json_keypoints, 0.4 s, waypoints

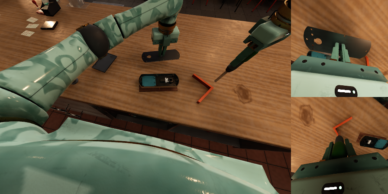R 499 -254 225, 0 1 -100, -63 78 0, 35. L 603 26 111, 0 0 -100, 35 -94 0, 7. Base. Camera 171 13 485, 40 9 -91, 23 -97 0
{"right": {"points": [498.6, -254.2, 345.5, 516.4, -274.8, 225.4, 481.7, -232.4, 225.5]}, "left": {"points": [602.9, 26.0, 230.9, 607.4, 13.2, 110.9, 597.9, 38.7, 110.9]}, "base": [0.0, 0.0, 0.000]}

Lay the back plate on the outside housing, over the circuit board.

{"right": {"points": [498.3, -254.1, 346.5, 512.9, -270.8, 226.5, 484.6, -236.1, 226.5]}, "left": {"points": [597.0, 25.4, 230.5, 602.8, 17.7, 110.5, 590.5, 33.5, 110.5]}}
